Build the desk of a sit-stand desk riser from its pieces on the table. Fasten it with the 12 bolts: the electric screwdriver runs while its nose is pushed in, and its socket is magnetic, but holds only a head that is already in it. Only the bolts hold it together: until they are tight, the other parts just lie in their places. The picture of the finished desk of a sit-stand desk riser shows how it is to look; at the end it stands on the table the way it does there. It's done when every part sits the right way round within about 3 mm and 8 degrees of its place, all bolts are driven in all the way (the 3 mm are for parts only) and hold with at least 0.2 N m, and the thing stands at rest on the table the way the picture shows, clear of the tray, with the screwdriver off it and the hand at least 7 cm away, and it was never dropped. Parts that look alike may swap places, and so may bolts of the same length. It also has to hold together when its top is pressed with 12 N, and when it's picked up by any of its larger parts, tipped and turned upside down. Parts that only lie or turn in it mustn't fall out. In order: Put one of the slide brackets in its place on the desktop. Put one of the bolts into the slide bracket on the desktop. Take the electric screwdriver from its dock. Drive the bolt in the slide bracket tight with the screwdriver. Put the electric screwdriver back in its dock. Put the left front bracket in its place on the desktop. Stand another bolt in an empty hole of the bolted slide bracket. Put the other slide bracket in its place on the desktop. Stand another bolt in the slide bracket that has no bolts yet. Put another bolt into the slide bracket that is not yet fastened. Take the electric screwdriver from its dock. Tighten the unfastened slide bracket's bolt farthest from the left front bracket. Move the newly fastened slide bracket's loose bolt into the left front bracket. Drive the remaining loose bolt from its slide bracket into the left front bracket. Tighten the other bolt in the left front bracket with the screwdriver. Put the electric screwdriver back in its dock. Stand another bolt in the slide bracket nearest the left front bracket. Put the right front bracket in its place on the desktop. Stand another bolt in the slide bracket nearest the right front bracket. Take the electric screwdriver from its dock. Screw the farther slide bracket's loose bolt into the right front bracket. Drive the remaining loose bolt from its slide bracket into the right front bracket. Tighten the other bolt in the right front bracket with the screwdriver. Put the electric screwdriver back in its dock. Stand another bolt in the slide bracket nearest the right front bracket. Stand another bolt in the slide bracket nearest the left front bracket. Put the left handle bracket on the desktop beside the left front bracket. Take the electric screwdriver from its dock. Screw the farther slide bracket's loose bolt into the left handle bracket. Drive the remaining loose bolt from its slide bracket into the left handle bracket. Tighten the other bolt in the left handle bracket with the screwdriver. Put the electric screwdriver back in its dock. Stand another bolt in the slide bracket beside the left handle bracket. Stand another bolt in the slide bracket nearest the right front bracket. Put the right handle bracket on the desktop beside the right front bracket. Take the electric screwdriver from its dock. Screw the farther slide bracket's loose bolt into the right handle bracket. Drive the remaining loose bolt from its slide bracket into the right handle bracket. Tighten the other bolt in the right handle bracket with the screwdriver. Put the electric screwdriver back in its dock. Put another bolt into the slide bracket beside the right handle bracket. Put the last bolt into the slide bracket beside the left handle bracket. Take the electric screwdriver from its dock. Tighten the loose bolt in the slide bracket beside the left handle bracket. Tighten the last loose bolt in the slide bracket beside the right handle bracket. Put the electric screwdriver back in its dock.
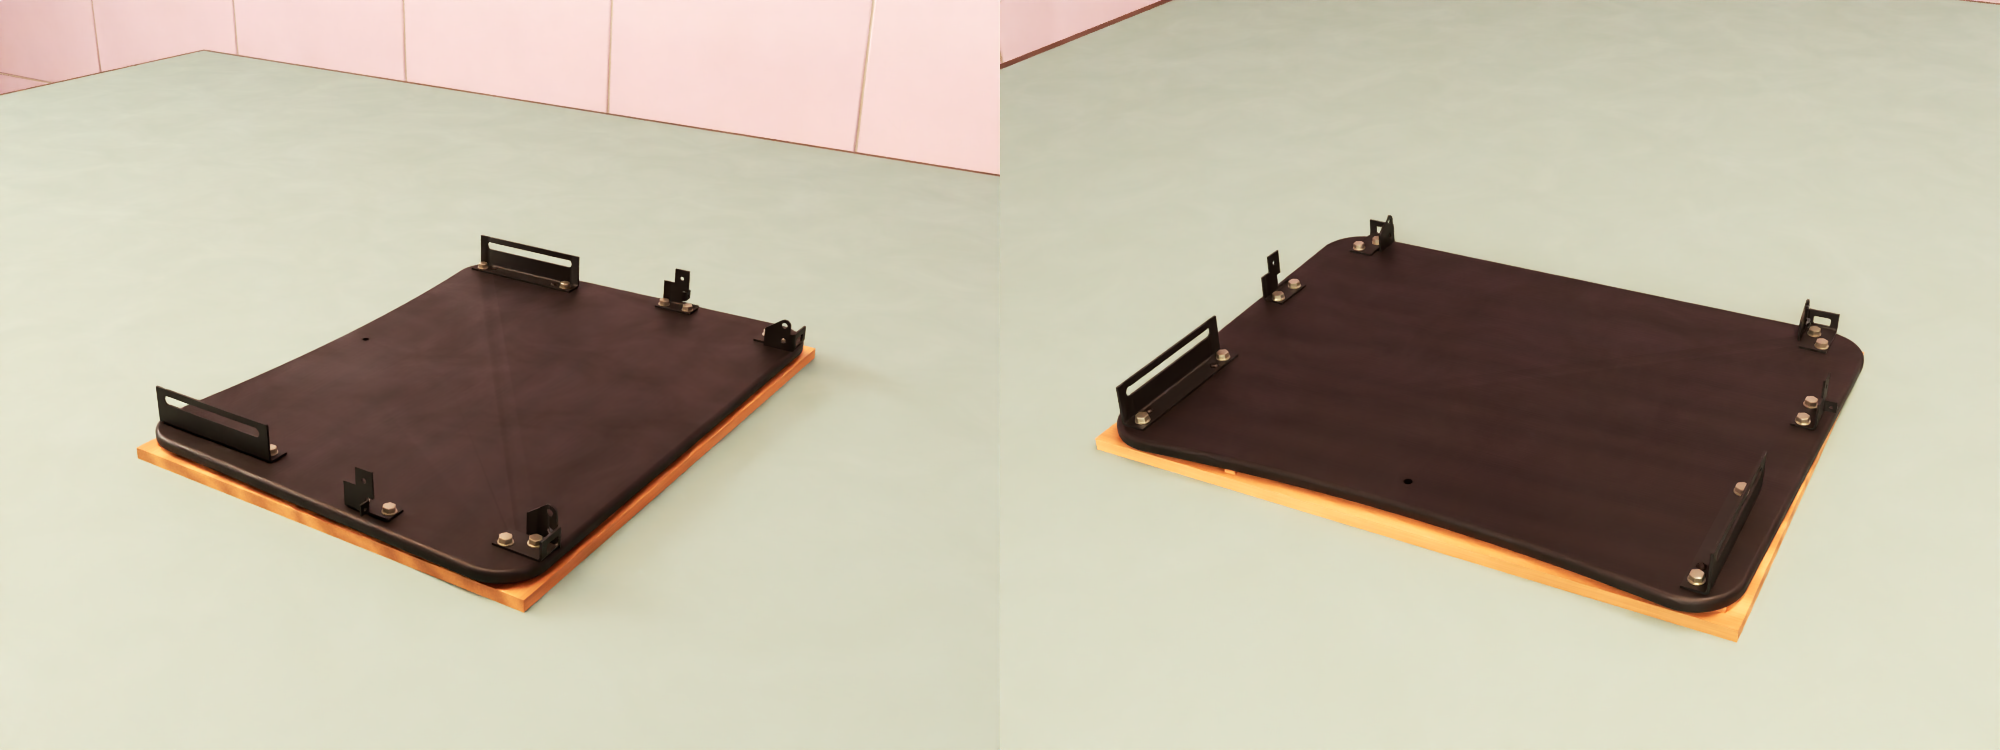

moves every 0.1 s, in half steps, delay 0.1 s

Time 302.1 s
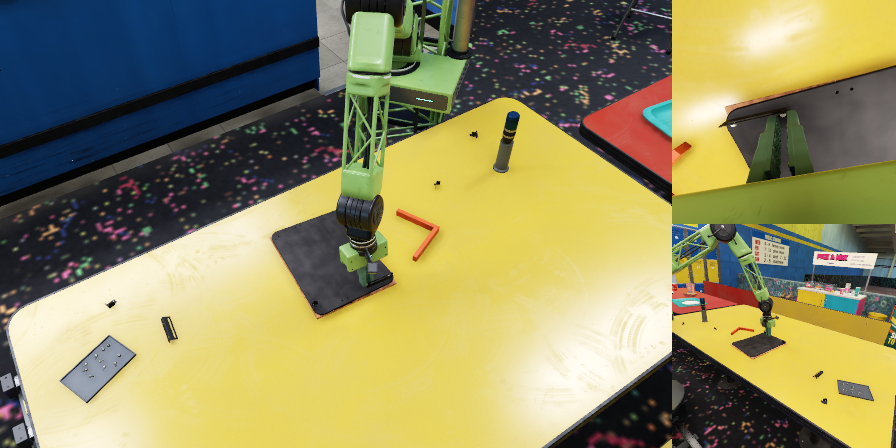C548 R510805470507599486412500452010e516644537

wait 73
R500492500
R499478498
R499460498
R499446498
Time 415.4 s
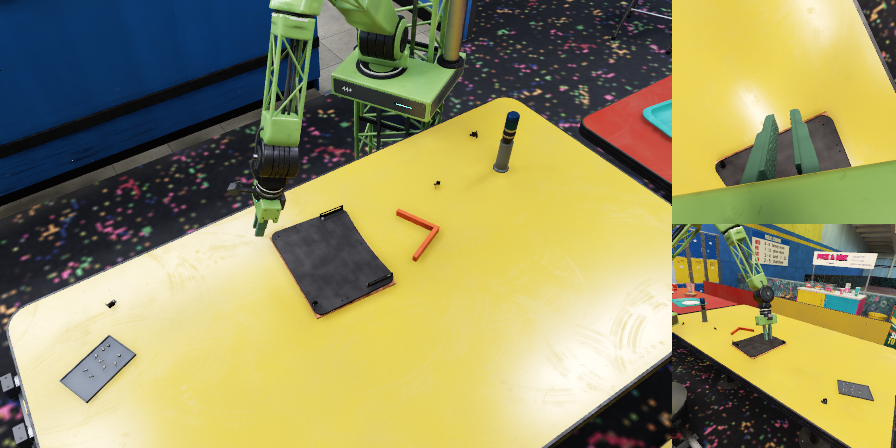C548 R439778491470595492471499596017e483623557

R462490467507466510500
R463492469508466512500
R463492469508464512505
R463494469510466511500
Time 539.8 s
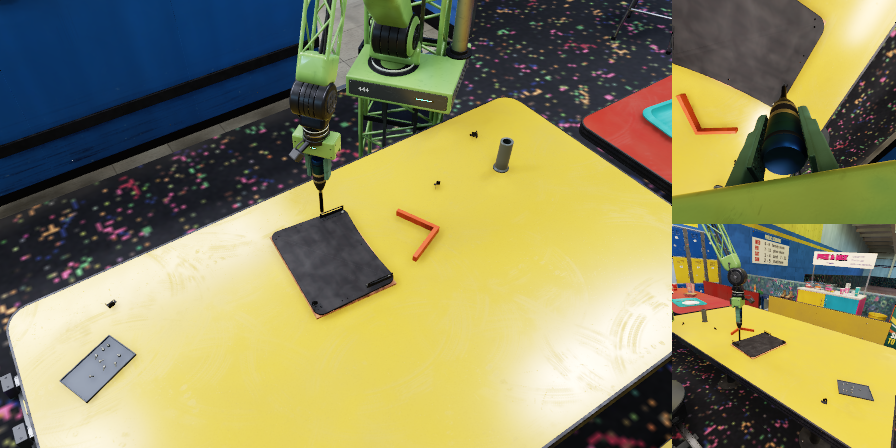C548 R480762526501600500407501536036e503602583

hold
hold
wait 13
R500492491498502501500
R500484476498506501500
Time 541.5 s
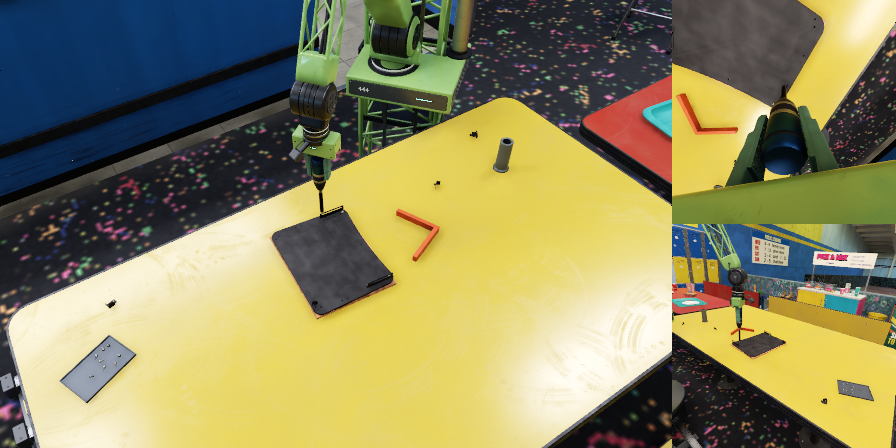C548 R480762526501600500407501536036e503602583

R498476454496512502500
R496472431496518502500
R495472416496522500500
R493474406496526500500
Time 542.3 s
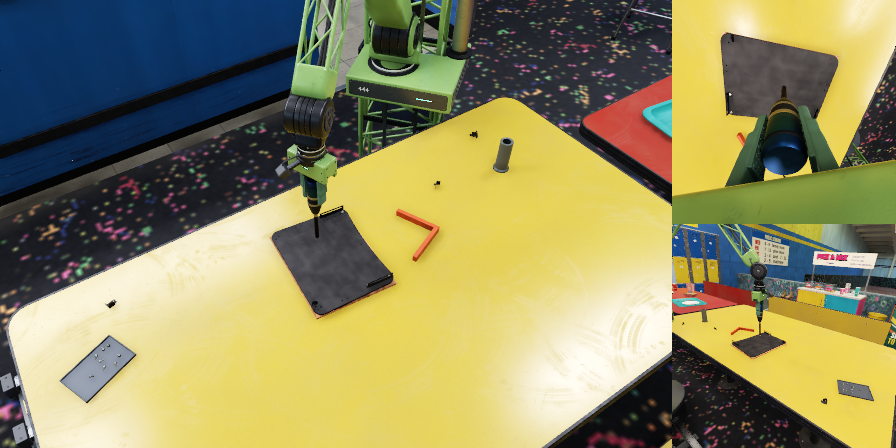C548 R478753493499600496422502563036e505608574

R495504402499528498500
R494508405501528497500
R495516407502526499500
R497522410502526499500
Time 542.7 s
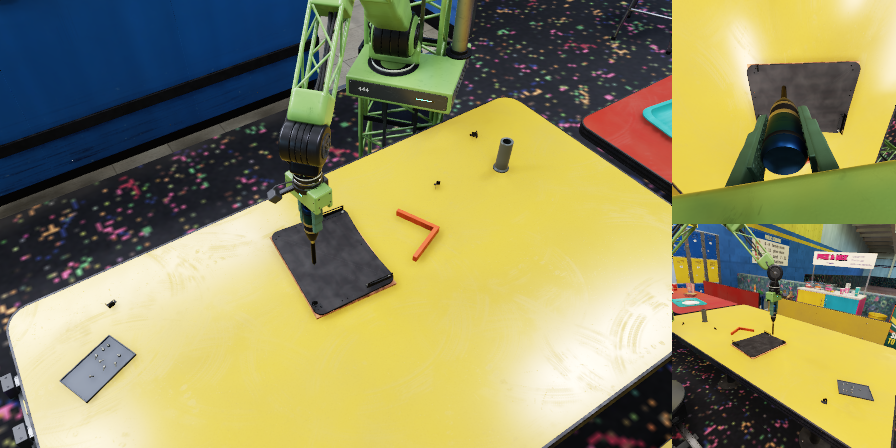C548 R477754472499600497437502578036e504618562

R498526417502524499500
R498526426502522499500
R498524445500516500500
R501522469500508500500
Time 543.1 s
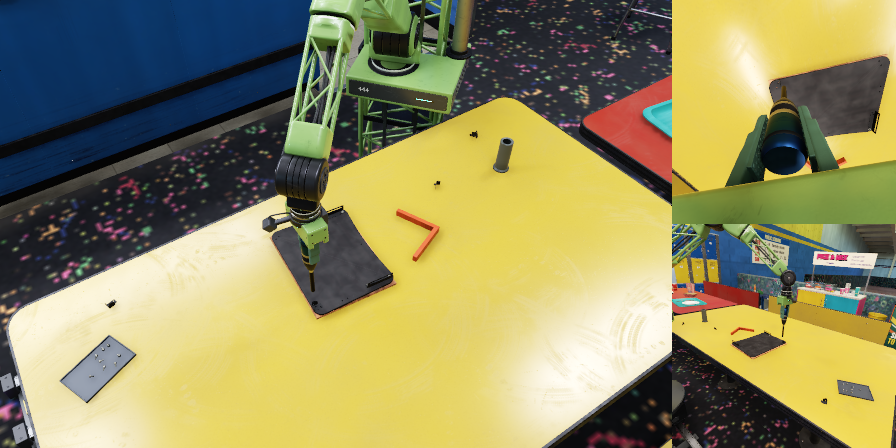C548 R477760455500600500452500588036e503632549

R500512487500504500500
hold
R500500500
hold
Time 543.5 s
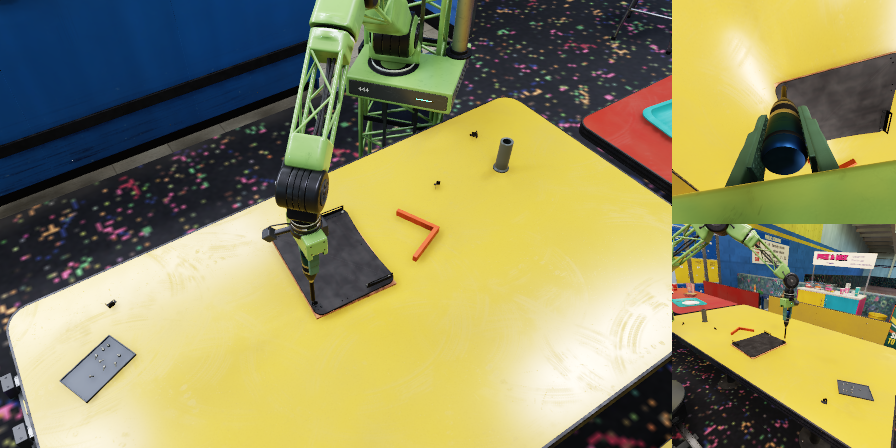C548 R477763452500600500454500589036e503636545

hold
hold
hold
hold
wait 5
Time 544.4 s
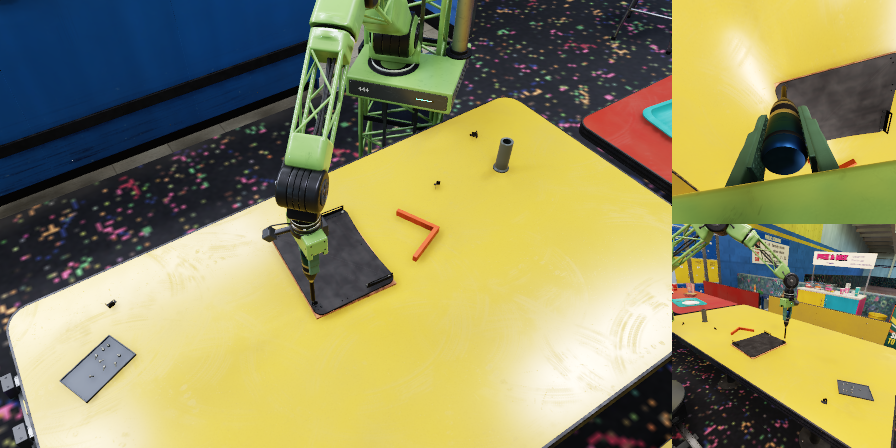C548 R477763452500600500454500589036e503636545

hold
hold
hold
hold
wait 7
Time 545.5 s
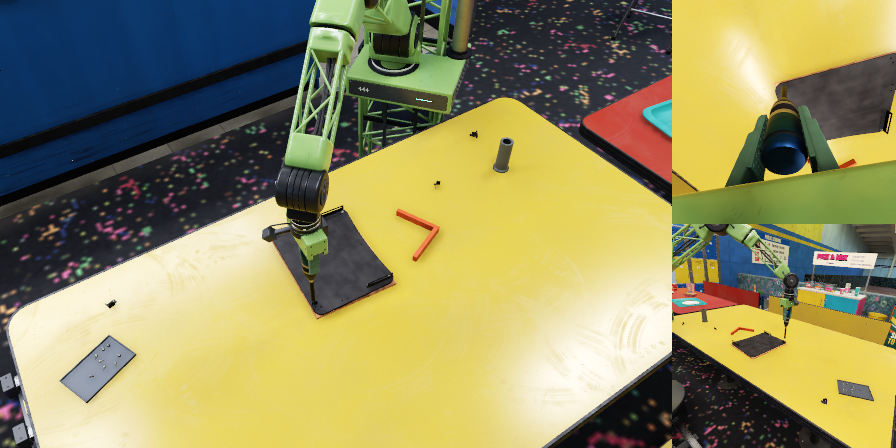C548 R477763452500600500454500589036e503636545

hold
hold
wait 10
R501500502
R503504501
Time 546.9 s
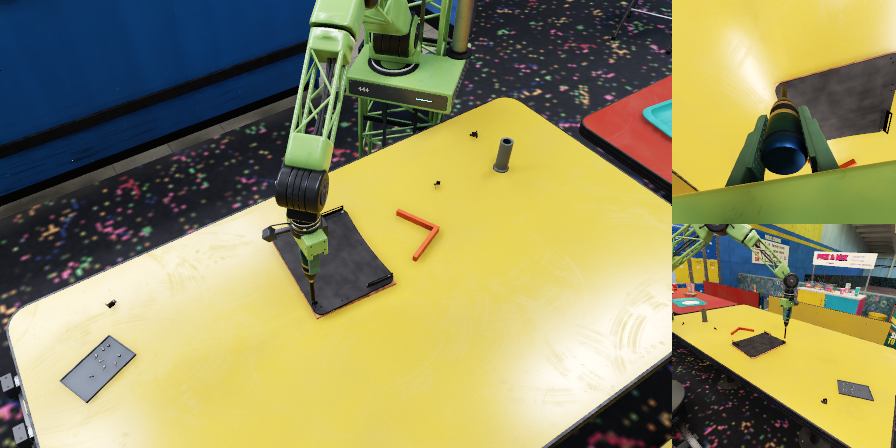C548 R477763452500600500454500589036e503636545

R505508502
R505510502
R505510502
R503512501
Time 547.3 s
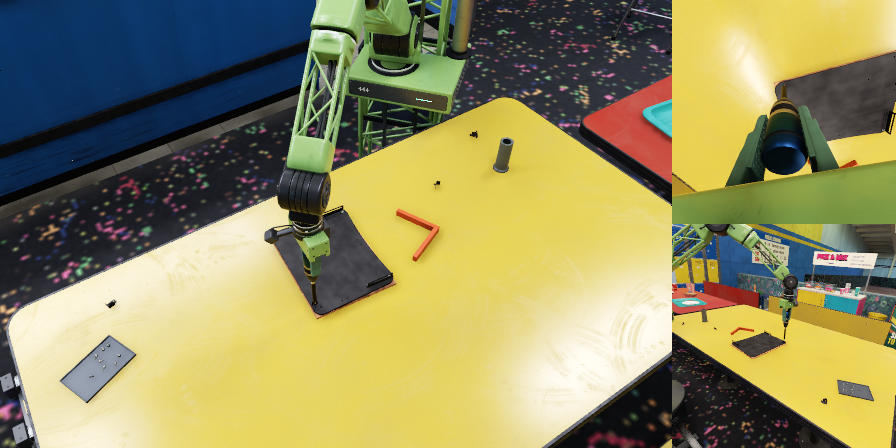C548 R478765452500600500454500589036e503637544

R500512500
R498512501
R499510503
R499504503
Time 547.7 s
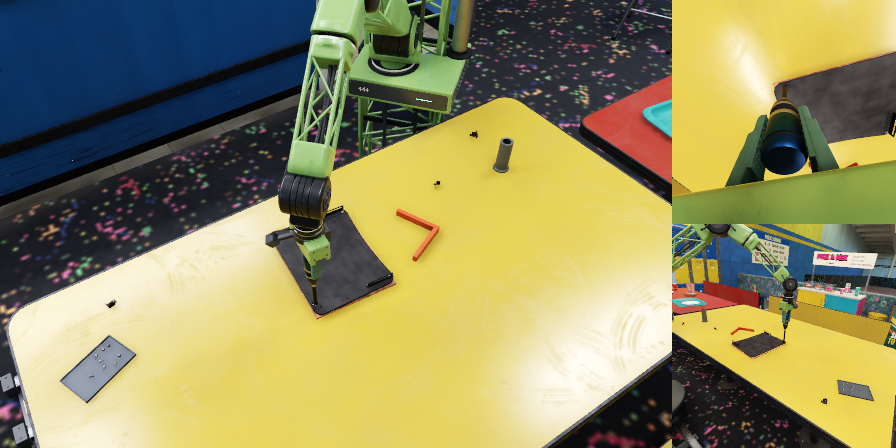C548 R478768452500600500454500589036e503638543

R498500501
hold
R501498497
hold
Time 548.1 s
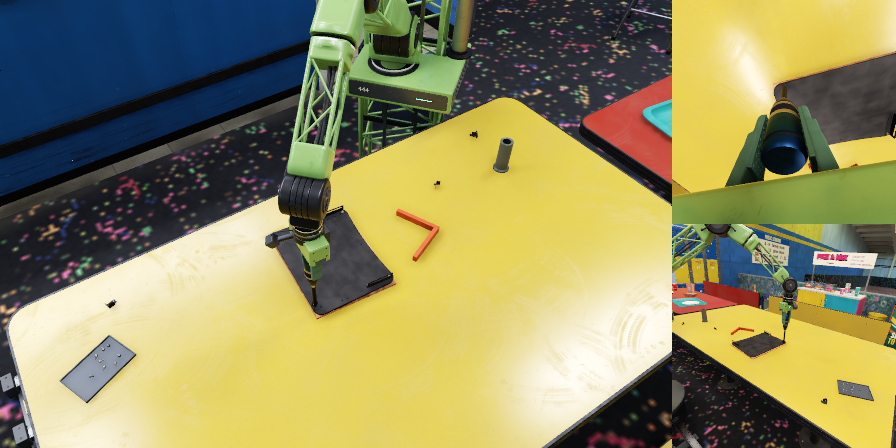C548 R478769453500600500454500589036e502639543

R503498501
hold
hold
R499498503
hold
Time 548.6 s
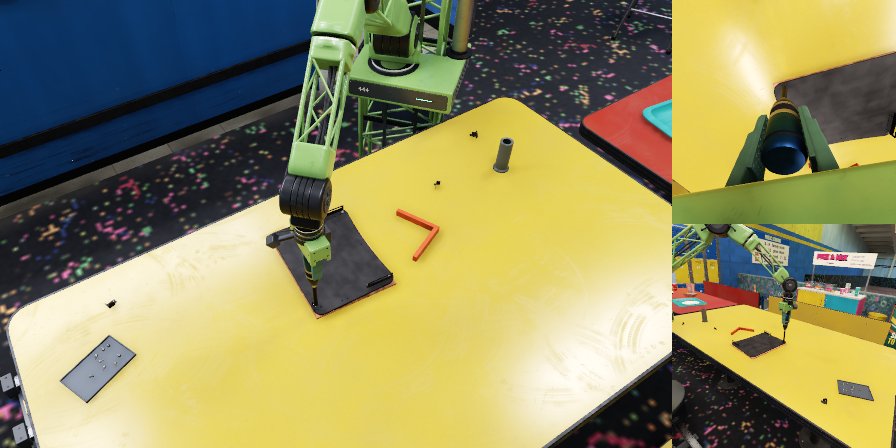C548 R478769453500600500454500589036e503639543

hold
hold
R499498498
hold
R499498498
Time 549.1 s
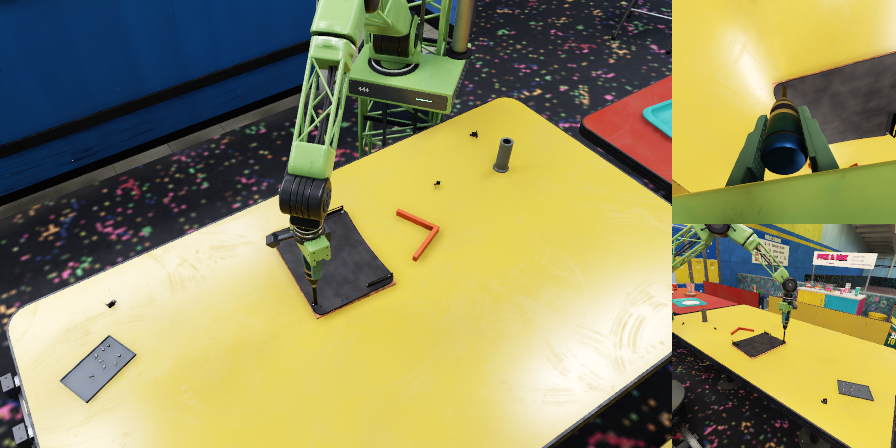C548 R478769453500600500454500589036e503638543

R502498499
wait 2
R501498502
hold
R498498501
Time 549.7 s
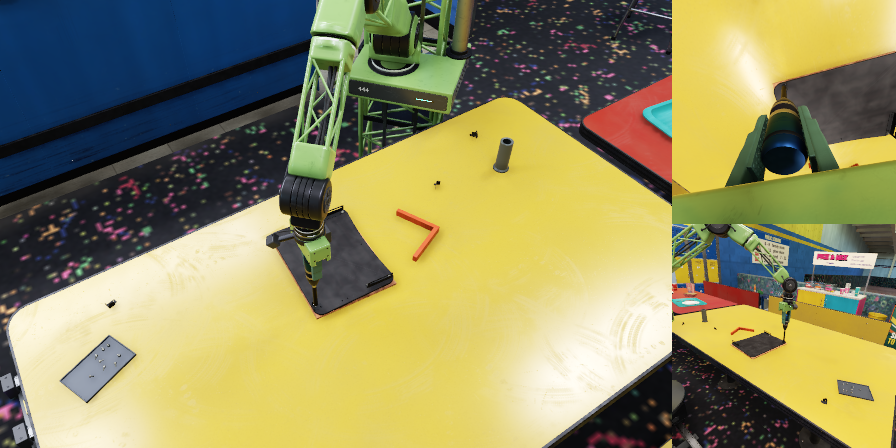C548 R478769453500600500454500589036e503639543

hold
hold
R497500499
hold
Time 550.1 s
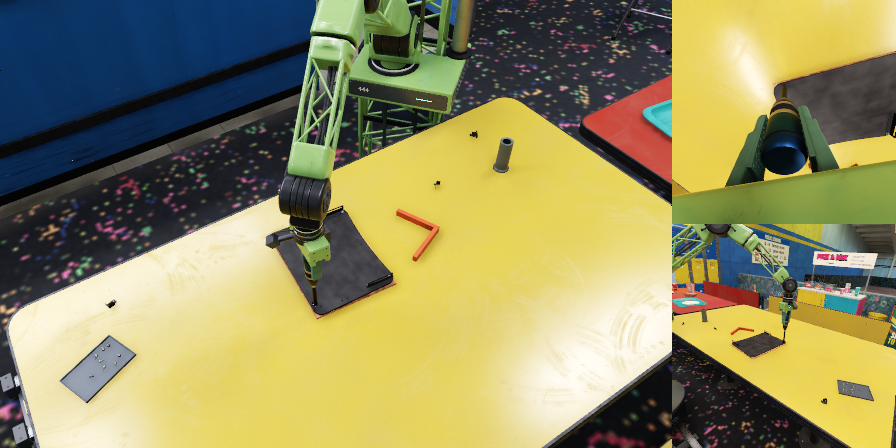C548 R478769453500600500454500589036e503639543

R499498498
R504496498
hold
R500500500
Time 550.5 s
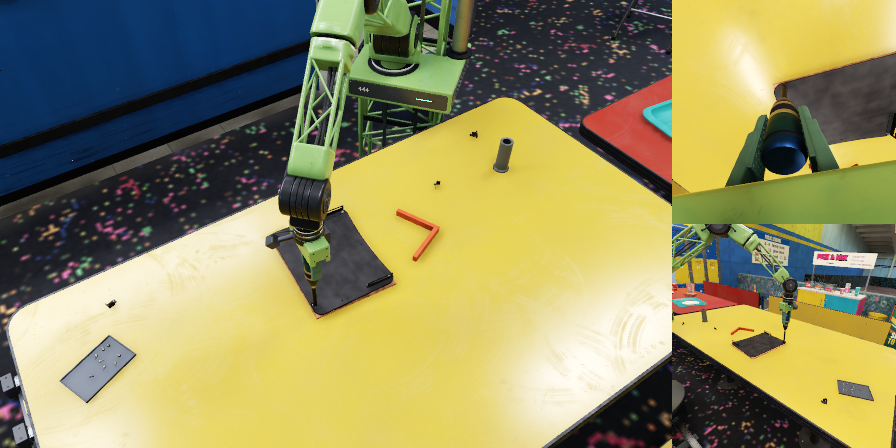C548 R478769452499600500454500589036e503639543

hold
hold
R500500500
hold
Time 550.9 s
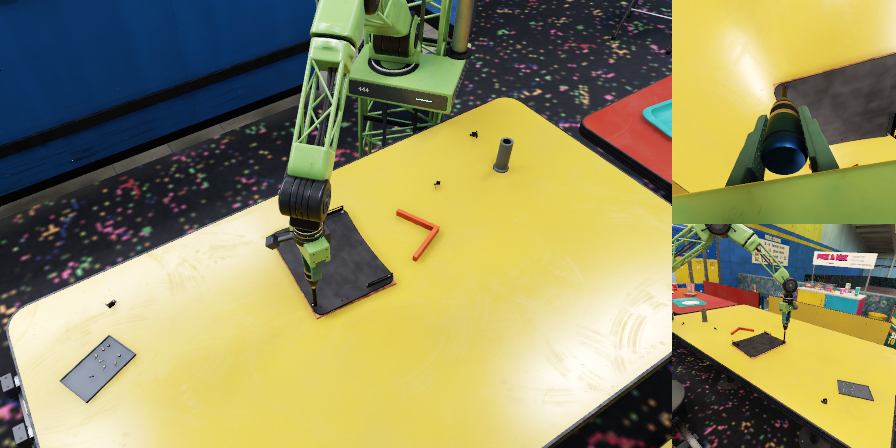C548 R478769452500600500454500589036e502639543

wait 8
R500500500
hold
R502500499
hold
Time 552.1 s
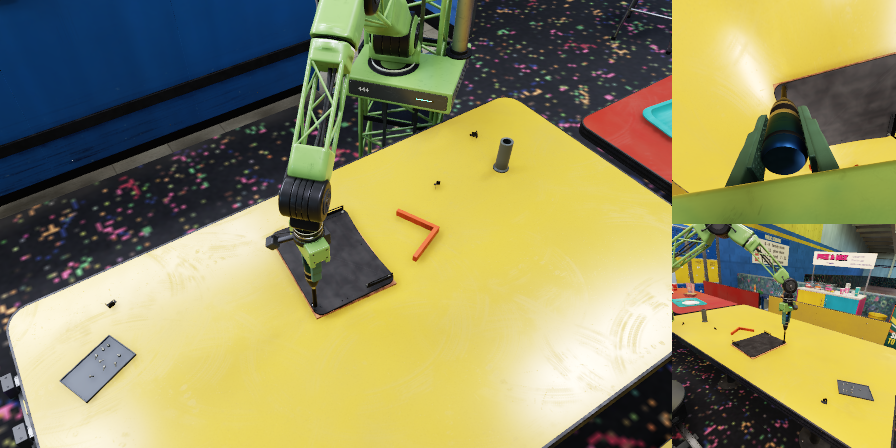C548 R478770452500600500454500589036e502639542

R503498501
R502498504
R499498503
hold
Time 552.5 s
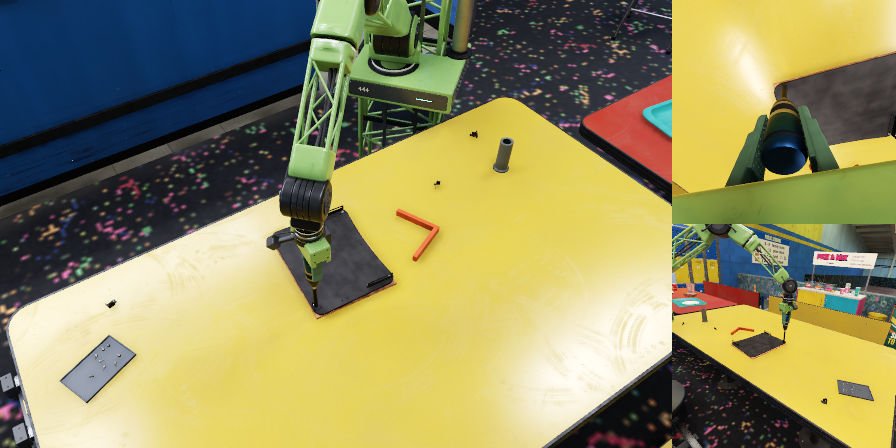C548 R478770452500600500454500589036e503639543

hold
R499498498
R499500498
hold
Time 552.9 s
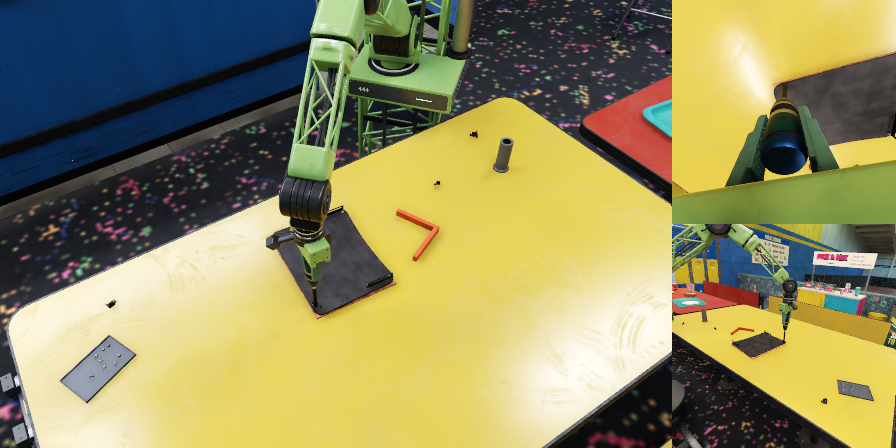C548 R478770452500600500454500589036e502639542

R502502499
hold
R500502500
hold
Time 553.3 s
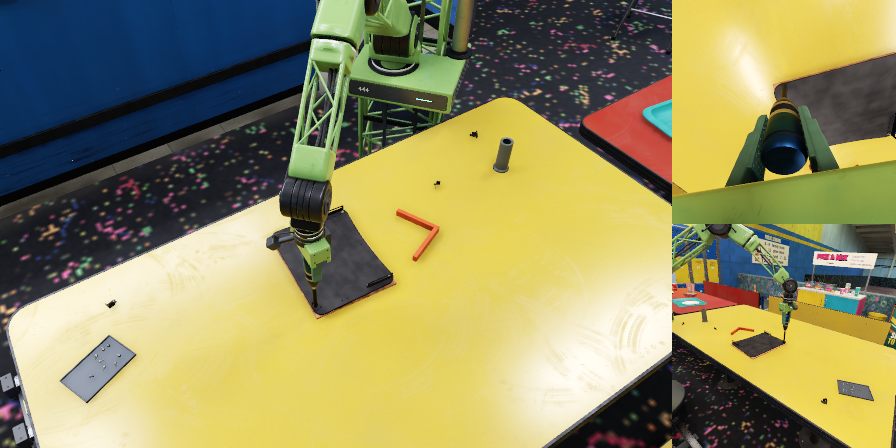C548 R478770452499600500454500589036e503639542

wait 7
R500504500
hold
R500506500
R500508500
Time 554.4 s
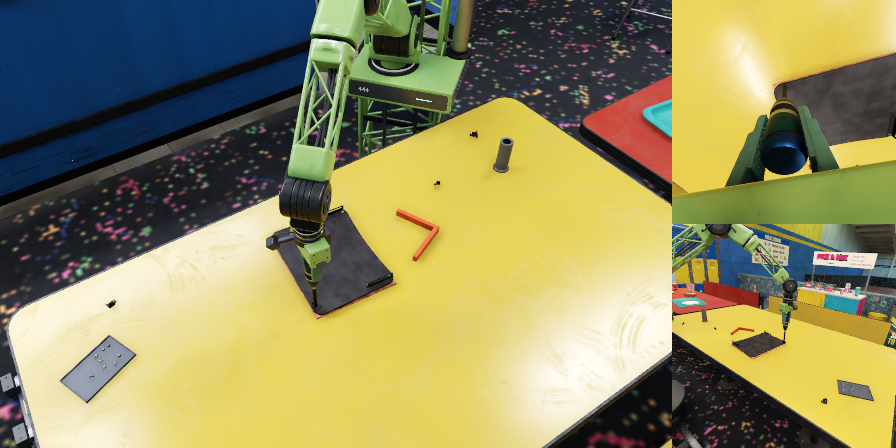C548 R478770452500600500454500589036e502639542

hold
R501506502
hold
R500506500
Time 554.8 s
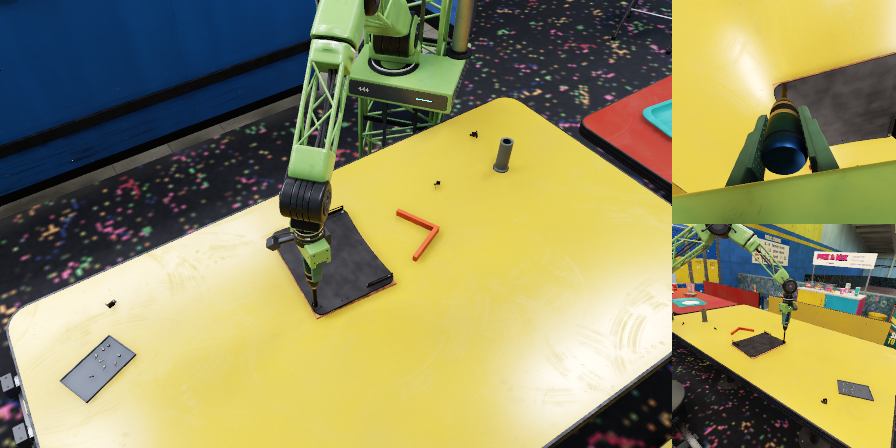C548 R478771452500600500454500589036e502640542

hold
hold
hold
hold
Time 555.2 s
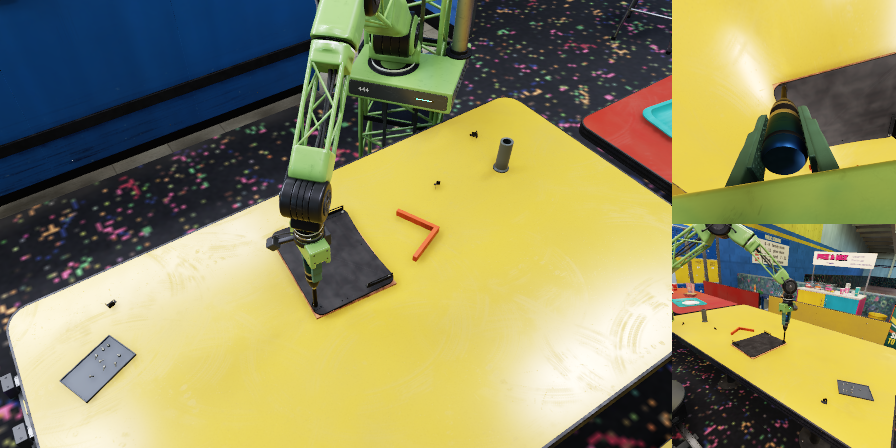C548 R478771452500600500454500589036e502640542

hold
hold
hold
hold
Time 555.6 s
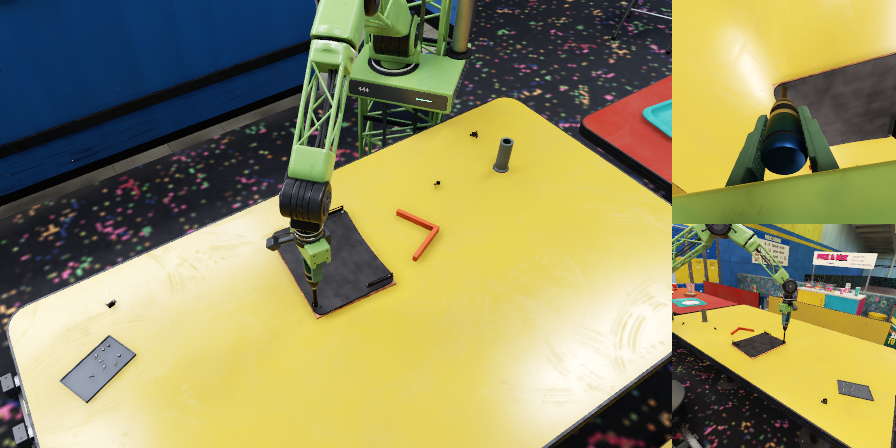C548 R478771452500600500454500589036e502640542

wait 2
R500504500
R500502500
R500498500
R500498500
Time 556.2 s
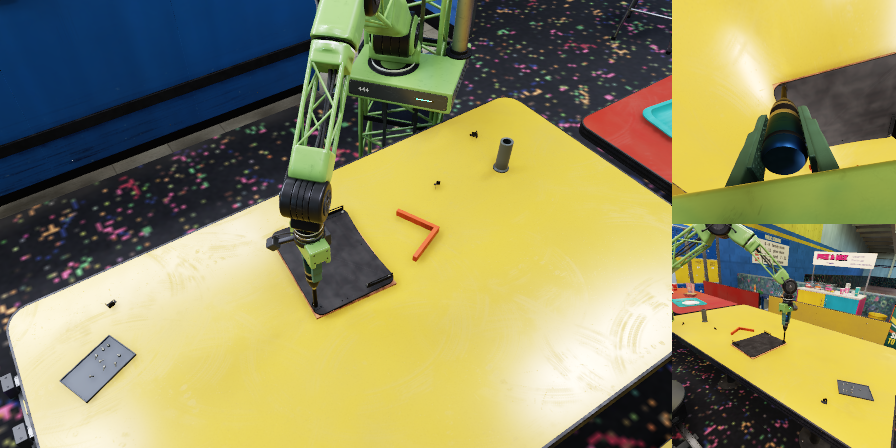C548 R478771452500600500454500589036e502640542

R500498500
hold
hold
hold
hold
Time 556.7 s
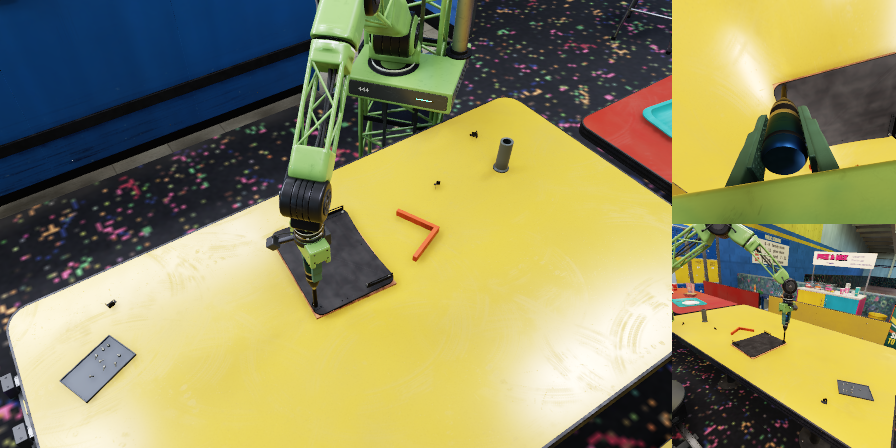C548 R478770452500600500454500589036e502639542

hold
hold
hold
hold
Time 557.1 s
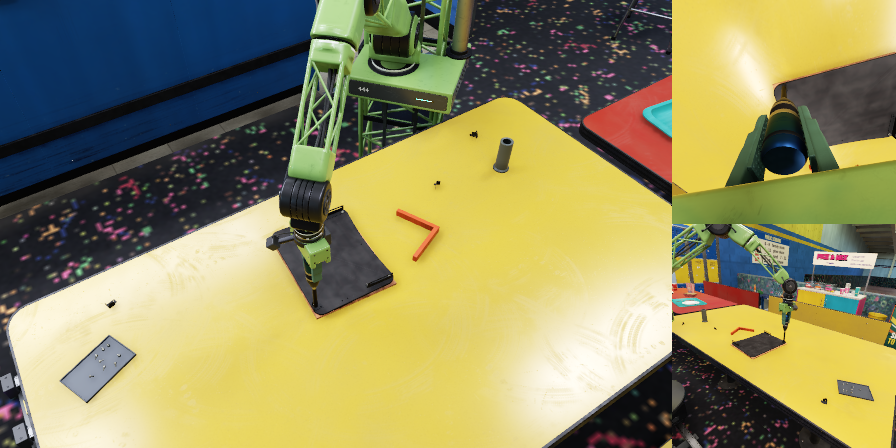C548 R478770452500600500454500589036e502639542

hold
hold
hold
hold
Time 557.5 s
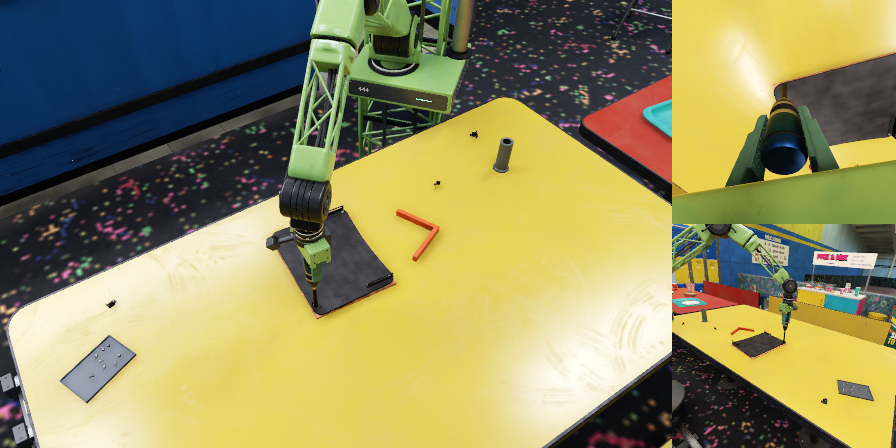C548 R478770452500600500454500589036e502639542

hold
hold
hold
hold
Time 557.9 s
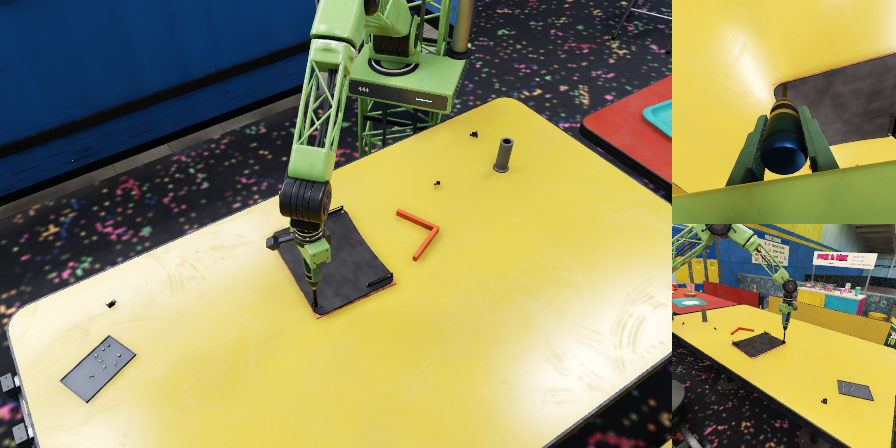C548 R478770452500600500454500589036e502639542

hold
hold
hold
hold
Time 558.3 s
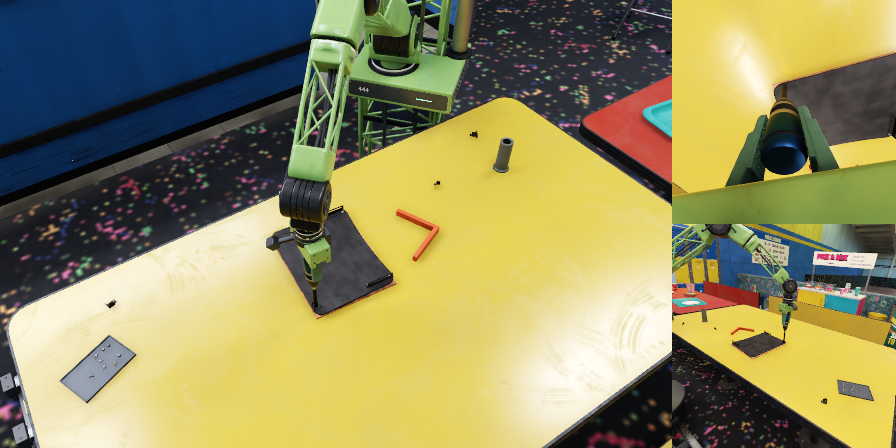C548 R478770452500600500454500589036e502639542

hold
hold
R500500500
R501502502
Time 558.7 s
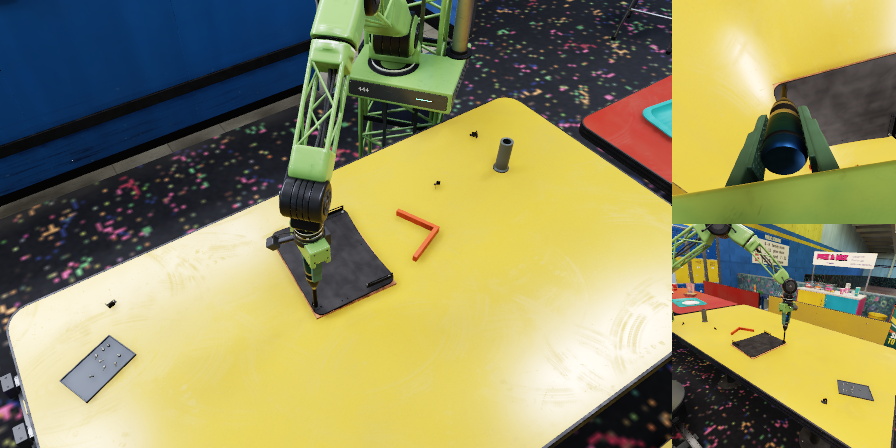C548 R478770452500600500454500589036e502639542

R503502501
R504502500
R505502502499500503500
R508502503
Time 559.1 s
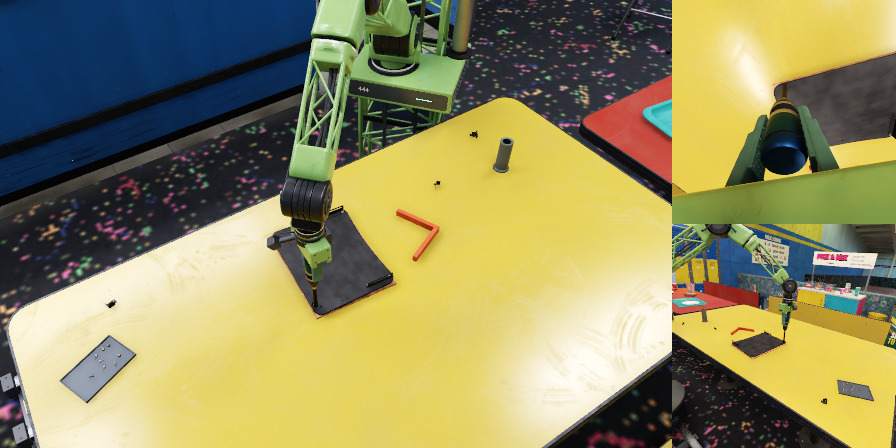C548 R478770452499600500454500589036e503639542

R509502505498500501500
R511502504499500503500
R512500506499498503500
R512502506499498503500
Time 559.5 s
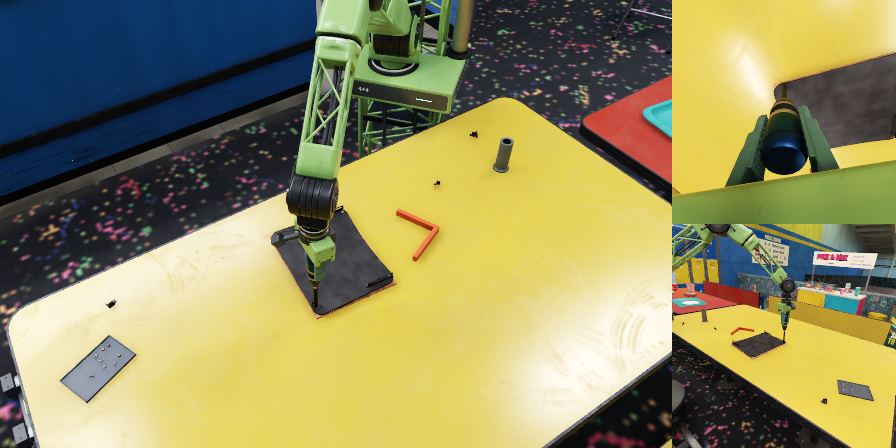C548 R480770453495600497454500589036e505637543

R512502506497500504500
R513502505497500504500
R514502507497500504500
R514502507497500504500
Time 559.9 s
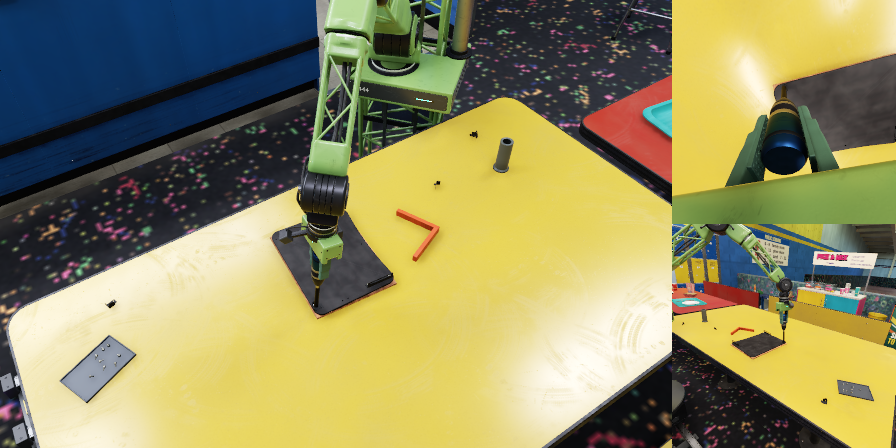C548 R482771454489599495453500588036e508635544

R514502507497500504500
R514502507497500504500
R514502507497500504500
R514504507497500504500
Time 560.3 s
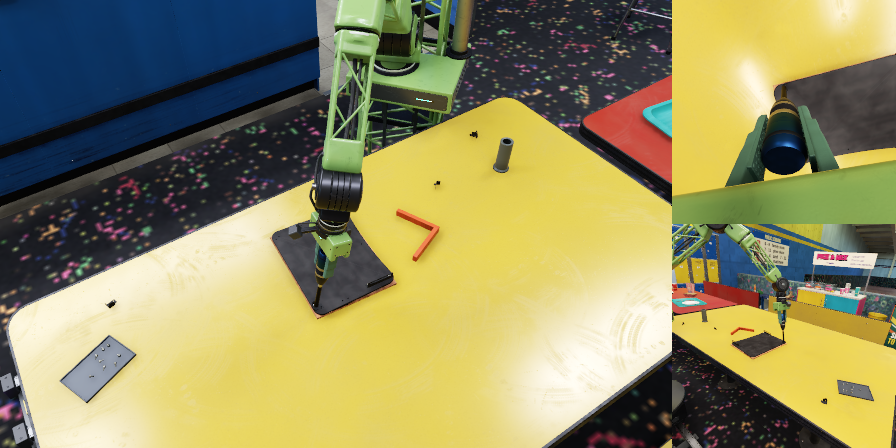C548 R484771455482598491453499589036e512633545

R514504507497500504500
R514504507497500504500
R514504507497500504500
R513504505497500504500
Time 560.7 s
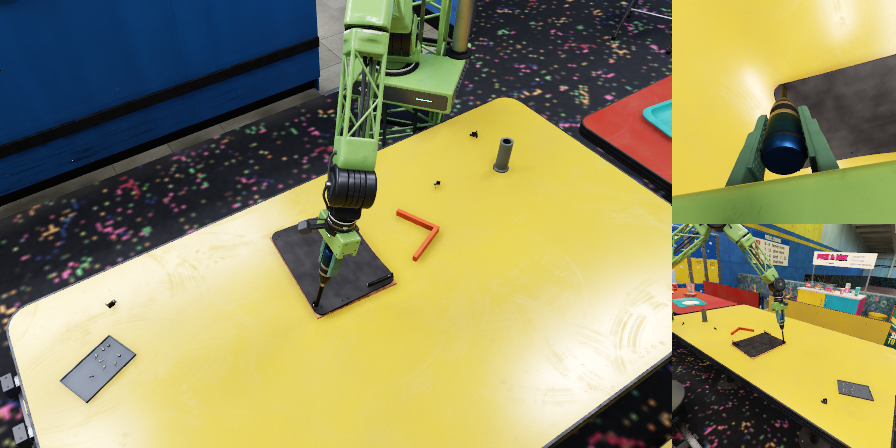C548 R486772456475596487454499589036e516631546

R512504506496500502500
R512504506496500502500
R510504506496498502500
R508504503498500501500
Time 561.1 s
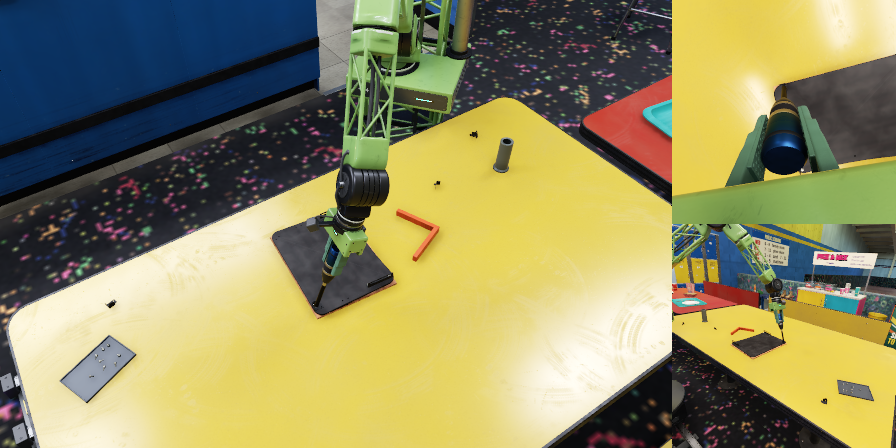C548 R488772457469594484454500589036e519630546

R505502502500500500500
R505502502498500501500
R504502503
R501502502
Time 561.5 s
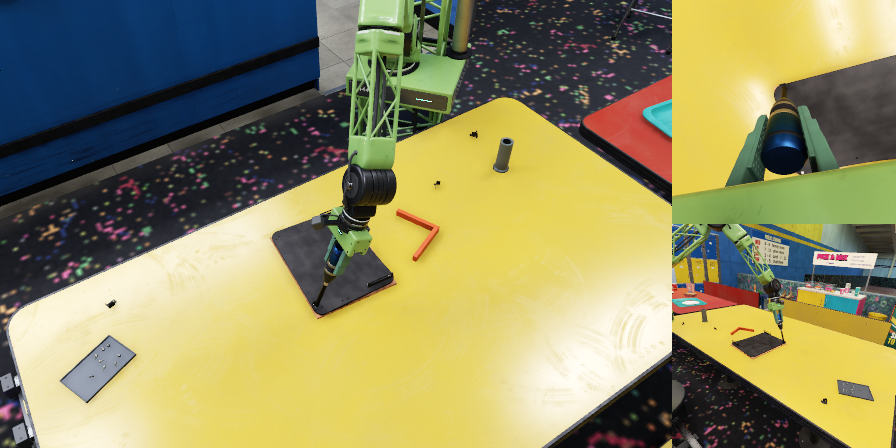C548 R489773458465592482454499589036e521630546

R501502502500500500500
R500502500
hold
R498500501
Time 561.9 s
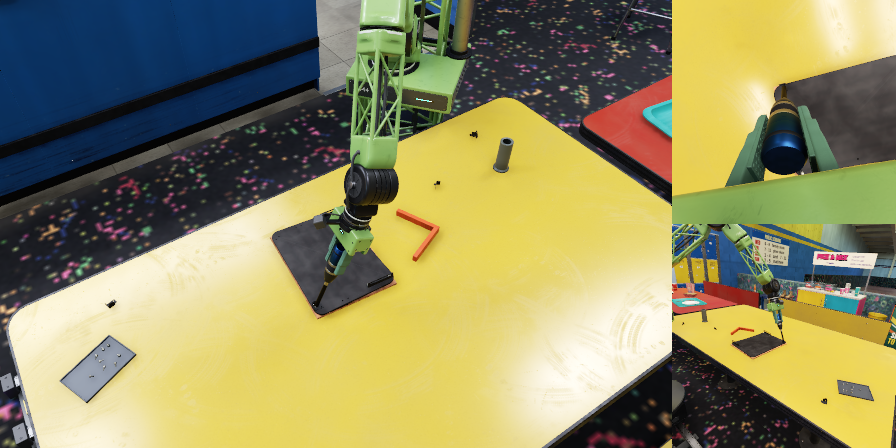C548 R489773458464592482454500589036e522630547

R501498502
R502494499
R502492499
R504490498
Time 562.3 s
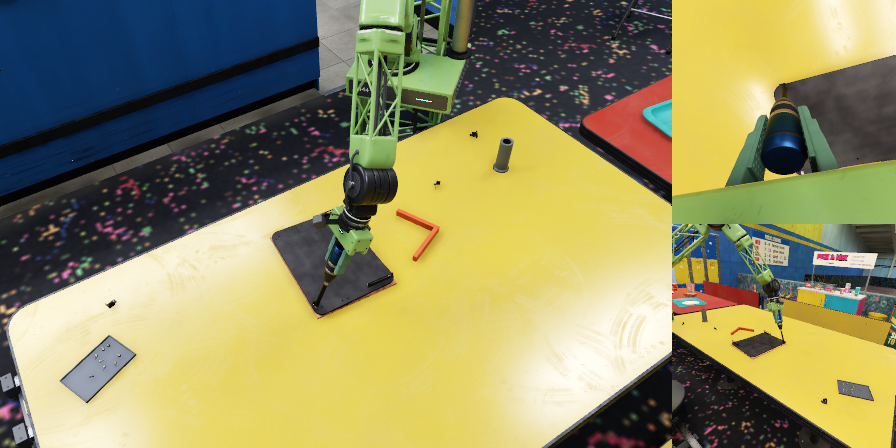C548 R489773458465592482454500589036e521629547

R505490496
R506490495
hold
R502498499
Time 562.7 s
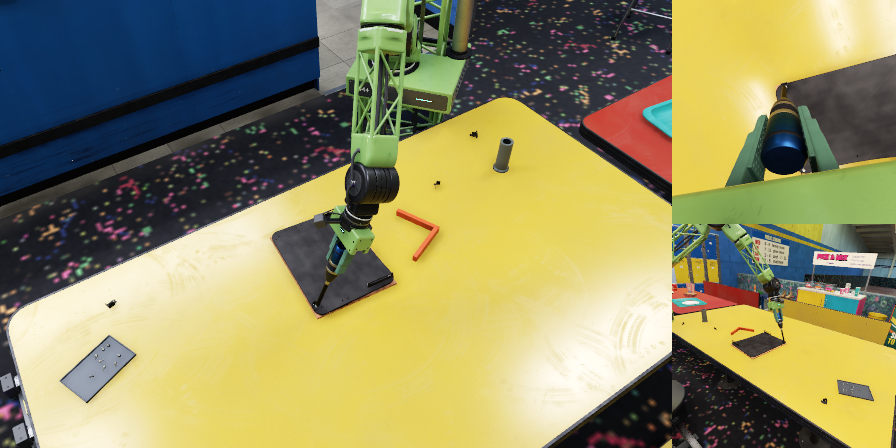C548 R490771457465592482454500589036e522629547

hold
hold
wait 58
R501494502
R504484503
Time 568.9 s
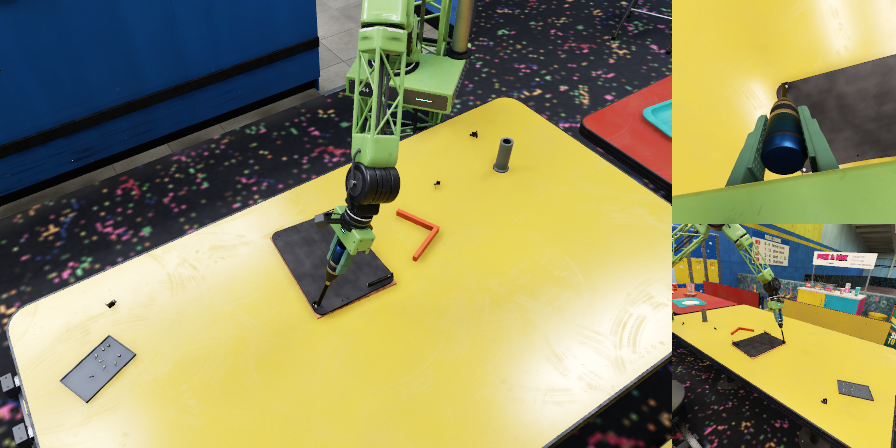C548 R490771457465592482454500589036e522629547

R507472505499500498500
R519464511501500493500
R530460517507500486500
R542462522509500478500
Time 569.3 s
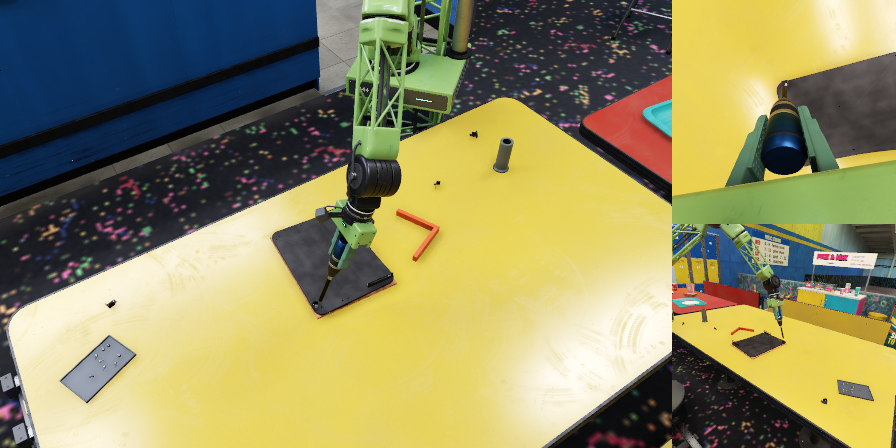C548 R492766458467593482454501589036e523626550

R546470527512500474500
R549482528514500473500
R550492525516500473500
R542502522515500475500
